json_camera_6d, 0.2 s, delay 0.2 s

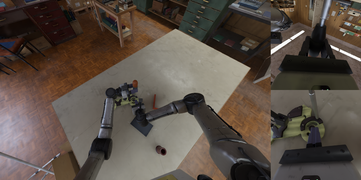R 7 103 746, -22 -54 81, 97 -22 12, 0. L -1 -15 663, 96 -25 10, -27 -85 46, 35. Base. Head -16 62. Camera 738, 0 -47 -88
{"right": {"position": [0.007, 0.103, 0.746], "rotation": [-0.113, -0.812, -0.573, 0.968, -0.220, 0.121], "gripper": 0.000}, "left": {"position": [-0.001, -0.015, 0.663], "rotation": [0.027, 0.467, 0.884, -0.272, -0.847, 0.456], "gripper": 0.035}, "base": [0.000, 0.000, 0.000], "head": [-0.275, 1.082]}

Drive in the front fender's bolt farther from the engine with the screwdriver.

{"right": {"position": [0.010, 0.111, 0.754], "rotation": [-0.123, -0.824, -0.554, 0.968, -0.222, 0.115], "gripper": 0.000}, "left": {"position": [-0.001, -0.010, 0.667], "rotation": [0.026, 0.467, 0.884, -0.272, -0.847, 0.456], "gripper": 0.000}, "base": [0.000, 0.000, 0.000], "head": [-0.276, 1.082]}
